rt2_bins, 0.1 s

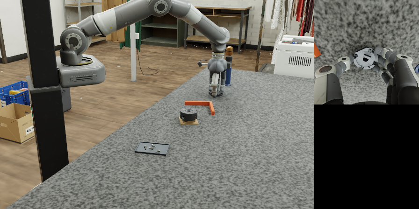R 749 -82 791, 1 1 -100, 65 76 2, 69, tips 0 -49 176, 30 30 178, 0 43 178, -30 33 178. Base. Camera -204 -1452 1339, 38 85 -36, 91 -41 0

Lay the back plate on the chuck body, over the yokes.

0 128 128 135 128 128 128 163 128 128 128 128 128 128 128 128 128 128 128 128 128 128 128
